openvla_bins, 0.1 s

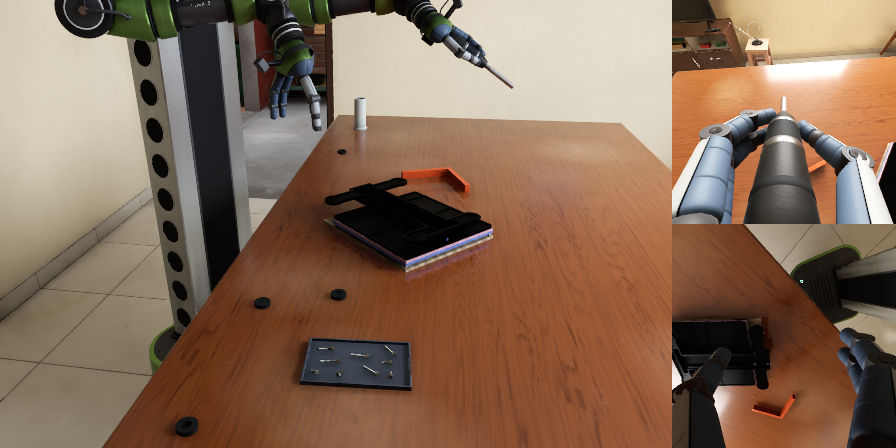R -82 -221 1160, 2 91 42, -63 -32 71, 120, tips 0 -69 145, 12 68 147, -12 68 147. L 334 -397 1335, 81 59 7, -29 50 -81, 21, tips 0 21 144, 12 -17 146, -12 -17 146. Base. Camera 511, -2 -91 -42

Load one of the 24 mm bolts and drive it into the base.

128 128 128 128 128 128 244 128 128 128 128 128 128 128 128 128 123 131 111 111 120 140 11 128 128 128 128 128 128 128 128 128 128 128 128
